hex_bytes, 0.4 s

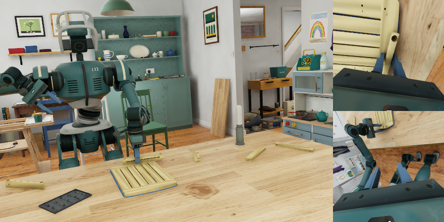R -509 154 1294, 66 71 26, -66 71 -26, 48. L -164 418 1269, -3 100 1, -23 -1 97, 24. Base. Camera 447, -1 16 99, 100 8 0

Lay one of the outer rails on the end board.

8008008008008008009157FB7F97EC8077ED800C8B800800800
